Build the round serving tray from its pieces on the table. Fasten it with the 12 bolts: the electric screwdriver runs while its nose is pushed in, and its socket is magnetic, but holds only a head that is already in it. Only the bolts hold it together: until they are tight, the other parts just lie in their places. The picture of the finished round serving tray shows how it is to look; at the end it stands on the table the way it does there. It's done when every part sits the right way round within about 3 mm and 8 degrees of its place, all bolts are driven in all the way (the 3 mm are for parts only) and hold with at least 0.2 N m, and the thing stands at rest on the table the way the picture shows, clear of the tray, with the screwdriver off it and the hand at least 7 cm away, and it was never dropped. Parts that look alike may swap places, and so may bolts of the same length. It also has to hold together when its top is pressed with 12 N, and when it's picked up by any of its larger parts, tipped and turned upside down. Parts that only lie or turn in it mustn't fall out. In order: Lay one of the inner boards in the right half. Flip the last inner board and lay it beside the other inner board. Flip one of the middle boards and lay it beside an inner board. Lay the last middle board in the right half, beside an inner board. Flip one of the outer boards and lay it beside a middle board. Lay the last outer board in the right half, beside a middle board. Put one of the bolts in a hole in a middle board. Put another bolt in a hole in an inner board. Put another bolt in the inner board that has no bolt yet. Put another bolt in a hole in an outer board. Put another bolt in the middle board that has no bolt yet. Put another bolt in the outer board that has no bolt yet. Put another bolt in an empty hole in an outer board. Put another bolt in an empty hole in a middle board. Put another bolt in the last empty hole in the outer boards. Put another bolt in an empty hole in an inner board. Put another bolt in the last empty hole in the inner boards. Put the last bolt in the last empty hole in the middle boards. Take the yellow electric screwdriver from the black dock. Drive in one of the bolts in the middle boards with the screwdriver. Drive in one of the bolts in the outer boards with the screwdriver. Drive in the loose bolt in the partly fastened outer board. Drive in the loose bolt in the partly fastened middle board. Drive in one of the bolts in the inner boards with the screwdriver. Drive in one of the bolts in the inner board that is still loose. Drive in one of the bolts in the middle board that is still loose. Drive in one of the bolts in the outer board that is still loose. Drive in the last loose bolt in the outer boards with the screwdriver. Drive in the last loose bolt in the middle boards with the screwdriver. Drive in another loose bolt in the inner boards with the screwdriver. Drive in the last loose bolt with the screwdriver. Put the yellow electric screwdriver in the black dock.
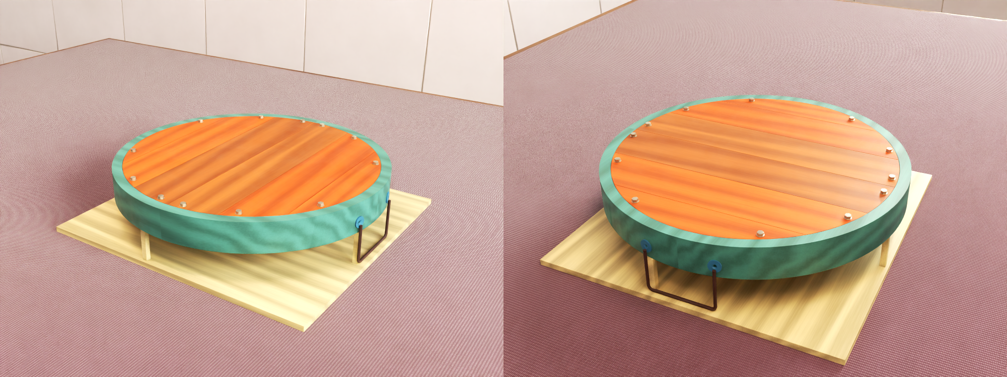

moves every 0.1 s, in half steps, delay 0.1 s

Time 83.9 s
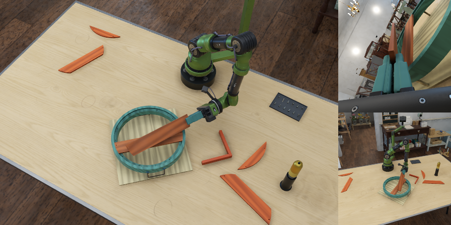C555 R519837468415500447474588541007e570760503

R500522500438500461500
R500522500457500473500
R500520500476500485500
R500518500488500494500
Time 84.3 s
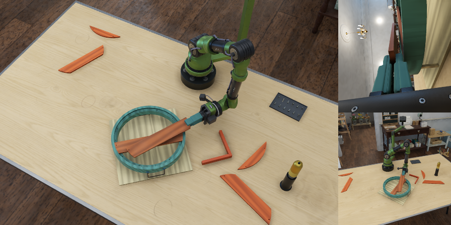C555 R519841468415500447497600505007e569763499

R500512500
hold
hold
hold
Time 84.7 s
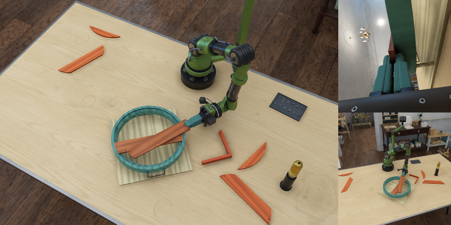C555 R519844468415500447500600500007e569766497

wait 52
R500500500500500500517
hold
hold
hold
hold
hold
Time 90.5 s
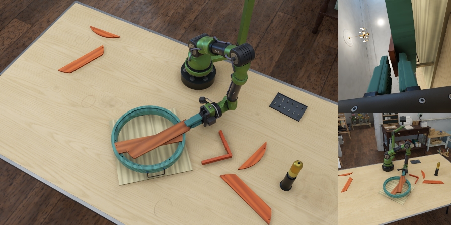C555 R519844468415500447500600500024e569766497

hold
R512498506
R523496511500500498540
R528488516499500496540
R524476517498500492540
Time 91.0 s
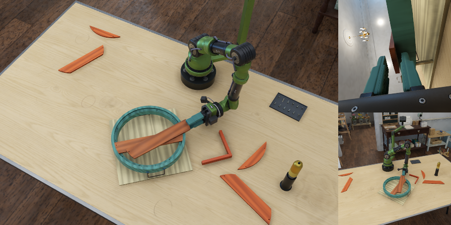C555 R522843469415500447501600500024e571764499

R510456508497500486540
R493440496493502479540
R479440489491504469540
R470452486491506461540
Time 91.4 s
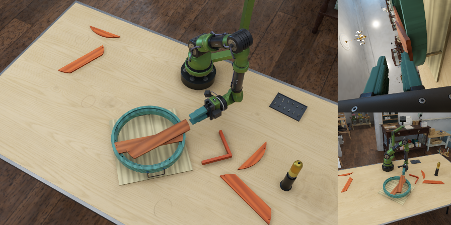C555 R523835471415507448510599497028e565753507

R463472482488512449537
R457490475488518441500
R454500472487524437500
R455504474487526435500
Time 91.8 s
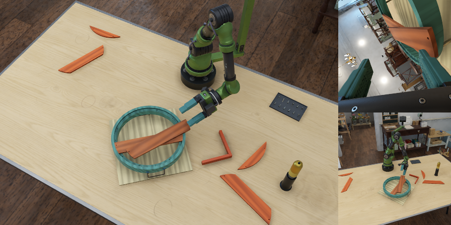C555 R515828466419538455549586485080e543737526

R457504473489526435500
R458502471489528437500
R458502469492530438500
R456502469494534440500
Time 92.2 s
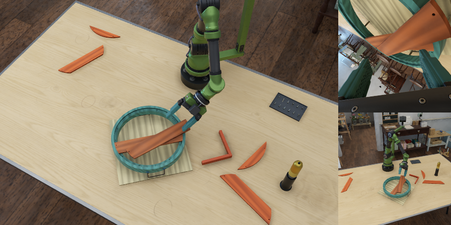C555 R506829461434566465575558468080e537734533

R456502471497538441500
R457502475501542444500
R460502477506546445500
R462502478508546447500
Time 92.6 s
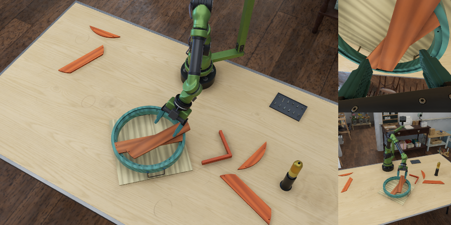C555 R496829454462591480579520442080e529736528

R464500478513546450500
R466500479516546455500
R476504483513536466500
R483510490507524478500
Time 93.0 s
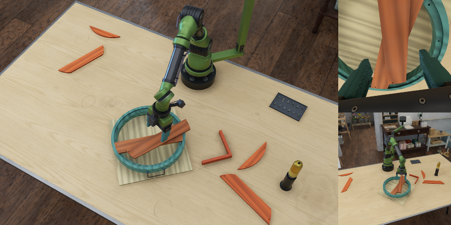C555 R489829450489599496562503421080e521741518

R492514494504512489500
R498514499e486508495
R500512500
R500508500
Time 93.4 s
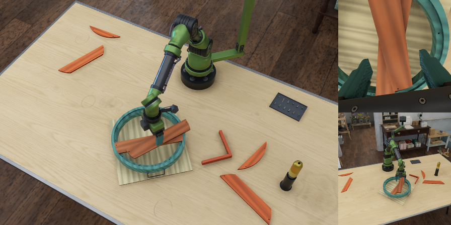C555 R487831448500600500552500415080e516745513

R502504500
R502502500
hold
hold
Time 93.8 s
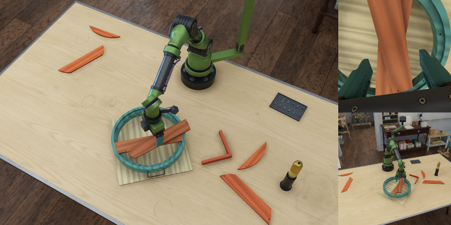C555 R487833448500600500553500415080e516745513

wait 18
R500504502500500500489
R505510505
R514518509
R524528513
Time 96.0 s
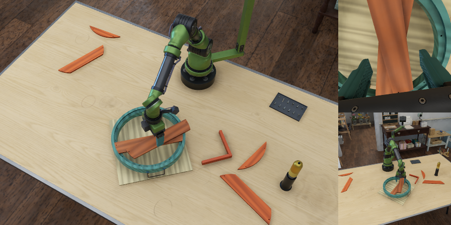C555 R488834449500600500553500415073e516745513

R524534515
R517534510
R510528506
R505522503
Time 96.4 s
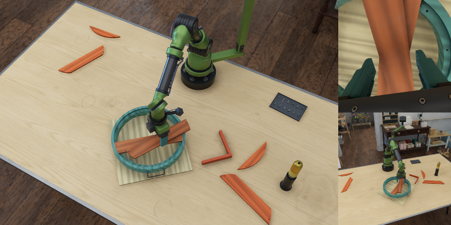C555 R492841451499600500553500415069e517744514

R502516501
hold
hold
R500500500500500500470
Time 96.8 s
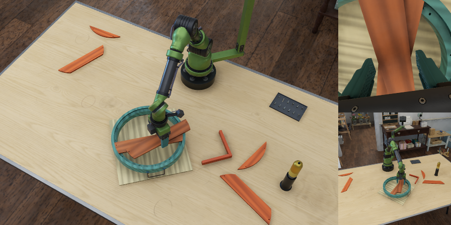C555 R492844451500600500553500415069e517745512

hold
hold
hold
hold
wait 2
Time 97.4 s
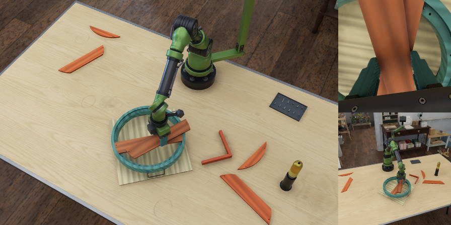C555 R492844451500600500553500415052e517745512

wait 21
R500496500
R498486500
R498474500500496500500
R499470502500482500500
R497472505500464498500
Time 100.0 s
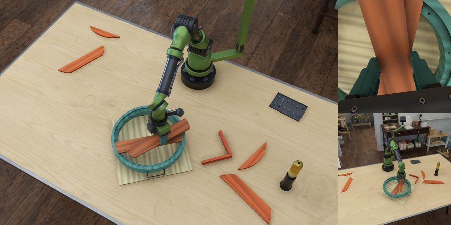C555 R492841451500600500554500416052e517744514

R496484507500448498500
R494496510500436498500
R494502512500432500500
R494502512500430500500
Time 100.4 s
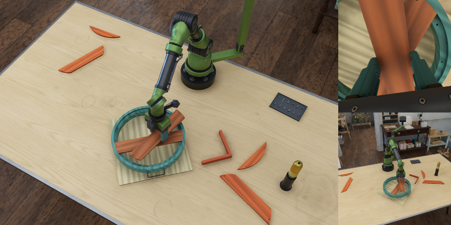C555 R491837453501600500583499445052e515743517

R494500510500430498500
R494500510501430498500
R494500510502430500500
R494500510500430500500e499498504
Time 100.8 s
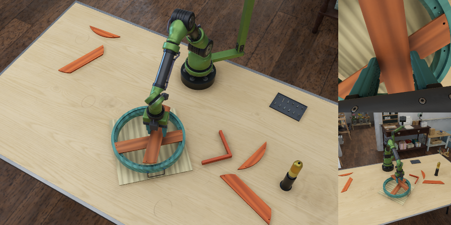C555 R490837455501600500599499487052e513743518

R494500512500430498500e507496503
R494500512501430498500
R494500512502430500500e503498503
R494500512500430500500
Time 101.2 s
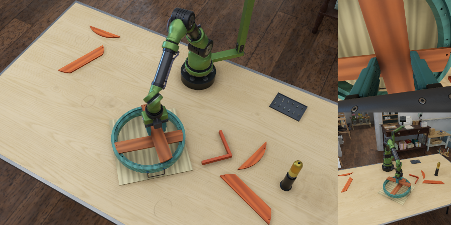C555 R488838458502600502590498543052e513742519

R494500512500430500500
R494500510502430500500e506498501
R494500510502432500500
R496500509502430500500
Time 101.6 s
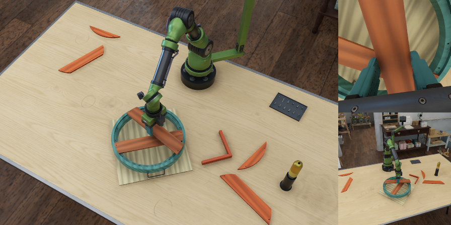C555 R487838460501600503562497578052e514742520

R494500508500430500500e503498503
R494500508500430500500
R496500507502430500500
R496500507502434500500e504498501
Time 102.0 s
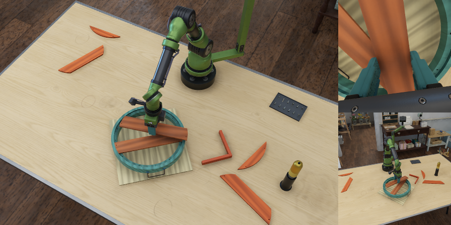C555 R485838462499600504509496600052e514741521

R495500505500452500500
R497500505500472500500
R499500504500486500500
R499500504
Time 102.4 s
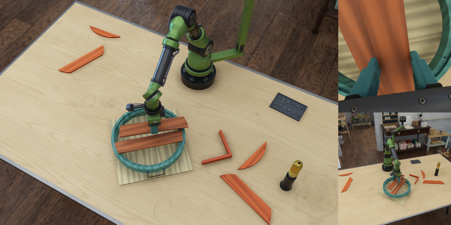C555 R485838463498600504478496597052e514741522

R497500503
hold
hold
hold
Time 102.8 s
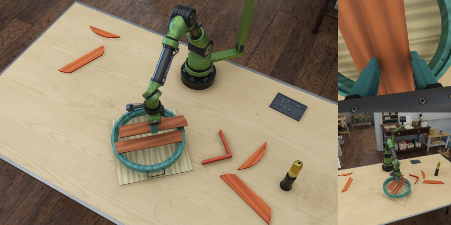C555 R484838463497600504477496597052e514741522

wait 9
R498500500
R487504499
R475510498
R470516495
R471520492
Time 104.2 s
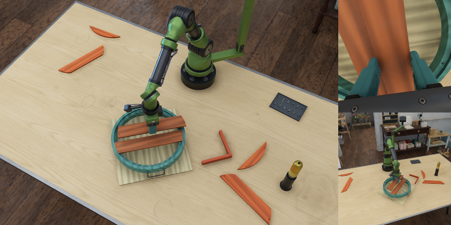C555 R482839463498600504477496597052e513742521

R481520496
R492518500
R500510498500500500500
R501504498
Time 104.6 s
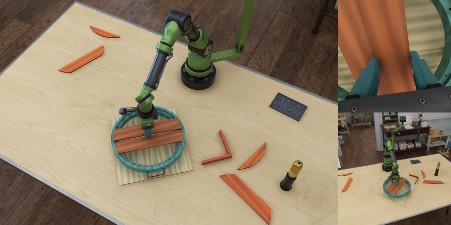C555 R478843462498600504477496597052e510744518

R503500497
hold
R502502501500500498500
R502502501497500497500e508498498
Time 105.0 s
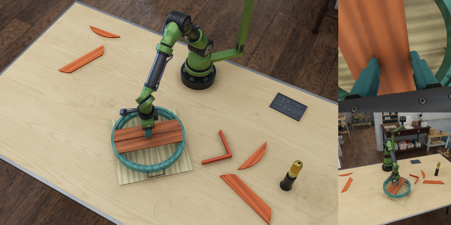C555 R478844462498600504477496597052e510744518

R502504501
R502504500496498499500
hold
R500504502498500499500
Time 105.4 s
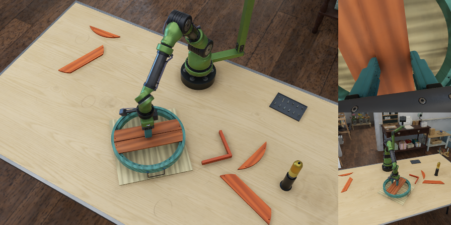C555 R478844462499600501477498597052e511744518

hold
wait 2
R502500500
hold
hold
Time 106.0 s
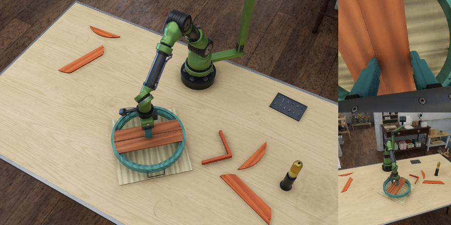C555 R478845462500600500477500597052e510744518

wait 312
R500500500
hold
hold
hold
hold
hold
hold
hold
hold
hold
hold
hold
hold
hold
hold
hold
hold
hold
hold
hold
hold
hold
hold
hold
hold
hold
hold
hold
hold
hold
hold
hold
hold
hold
hold
hold
hold
hold
hold
hold
hold
hold
hold
hold
hold
hold
hold
hold
hold
hold
hold
hold
hold
hold
R500500500500500500515
hold
hold
hold
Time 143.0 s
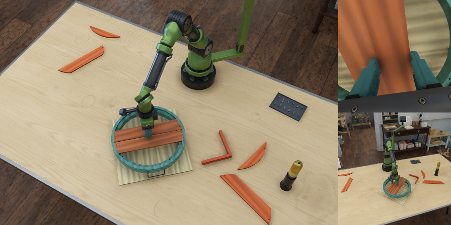C555 R478845462500600500477500597056e510744518

hold
hold
R500496500
R500484500
R503472497500502500513
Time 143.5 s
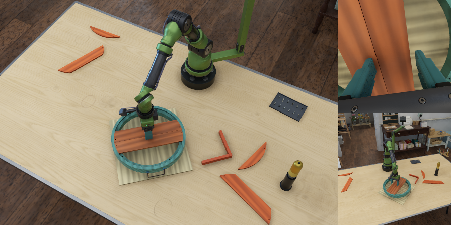C555 R478844462500600500477500597067e511744518

R516472490500506500500
R534478480500512500500
R560490466500520500500
R580500455500528500500
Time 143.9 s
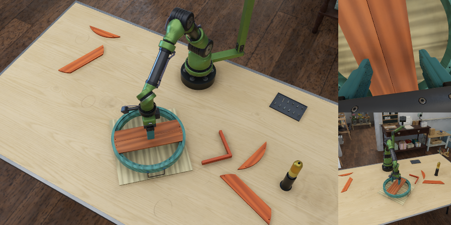C555 R483839459500600500483500599080e514742518

R589506450500532500500
R593506450500532500500
R597508449500532500500
R599510448500534500500
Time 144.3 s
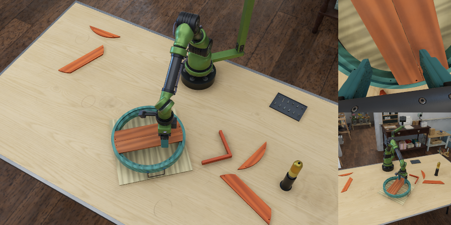C555 R503840448500600501506500600080e521744512

R597508449500534500500
R596510447500532500500
R596516447498532499500
R594520447498534499500
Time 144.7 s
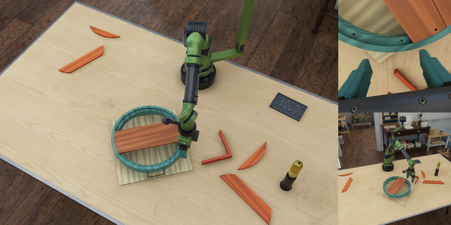C555 R521842439499600501527499596080e527747506

R594520445498534500500
R594520445500532500500
R592522446500532498500
R590522446500532498500
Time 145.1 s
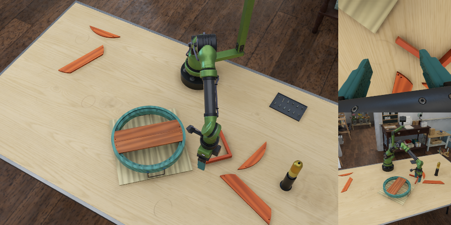C555 R541846427500600500550500587080e537755497

R594520445498532500500
R591520448498530500500
R576520458498526500500
R555522471500520500500
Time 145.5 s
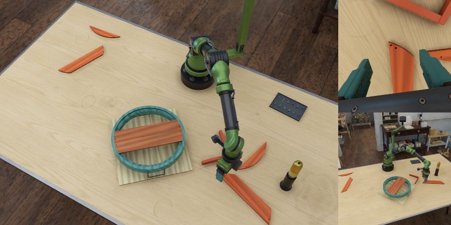C555 R563851415500600500570500571080e550770486

R531524483500512498500
R515524492
R503514497
hold
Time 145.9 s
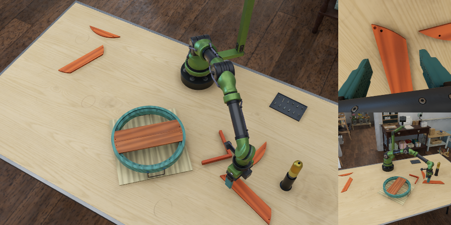C555 R569855412500600500575500566080e552775484

hold
R500500500
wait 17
R500500500500500500489
R503504495
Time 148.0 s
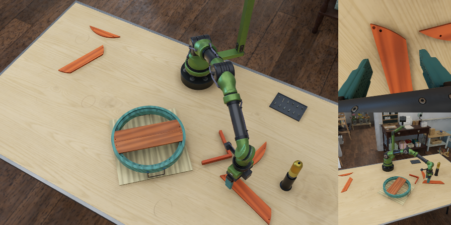C555 R569856412501600500575500566080e552775484

R509510488
R513520485
R515526484
R511526487
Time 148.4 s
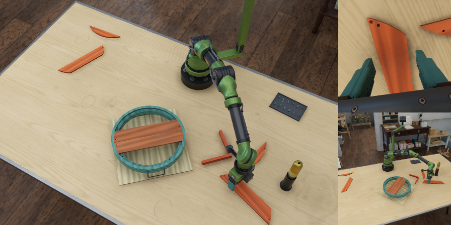C555 R571859410501600500575499566069e553779482

R506524490
R501518496
hold
hold
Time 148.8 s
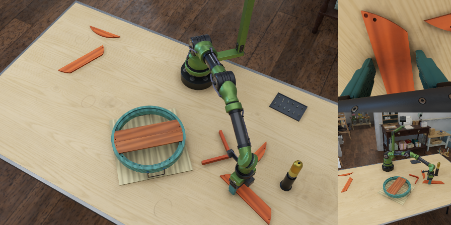C555 R572863408500600500575500566069e554785480

R502498500498500500470
hold
R500500500
hold
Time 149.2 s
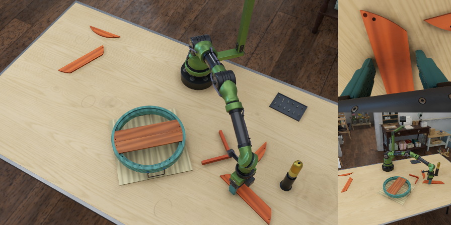C555 R573863408500600499575500566069e554784481

hold
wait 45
R500498500
R500490500
R499478502
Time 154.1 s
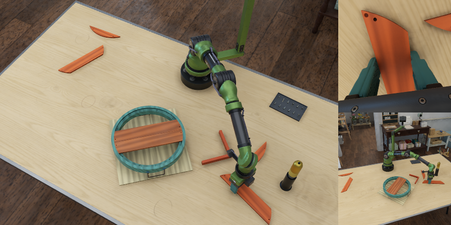C555 R572863408500600499575500566052e554784481

R488464509500496500500
R473456517500490500500
R450456530500482500500
R429462541500476500500
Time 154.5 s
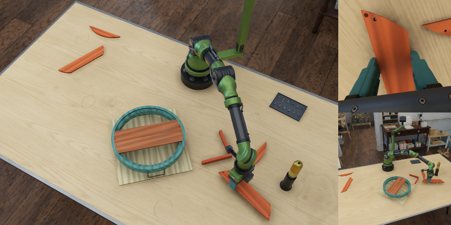C555 R568855411500600499572500570052e550774484

R417462548500472500500
R415460551502472500500
R415460551502472500500
R415464551502470500500
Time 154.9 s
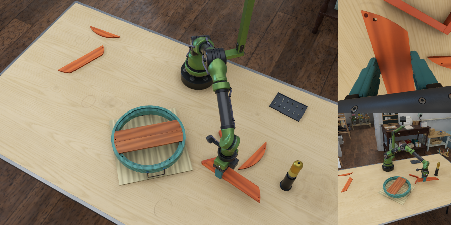C555 R551847421501600499556500583052e540758493

R413468551500470500500
R412474553500470502500
R412480555500470502500
R414486555502470500500
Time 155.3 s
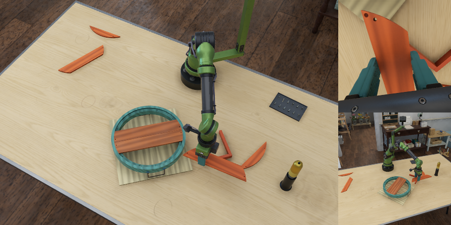C555 R535841430501600499539501592052e533751501

R412492553502470500500
R411498551500468500500
R411500551500468500500
R412498553500468500500
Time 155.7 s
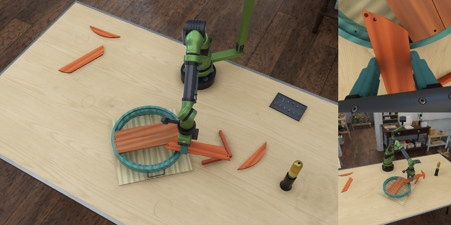C555 R516840442501600499517500599052e525745510

R410498554500468502500
R410498554500470502500
R410496556502470500500
R414492555500470500500
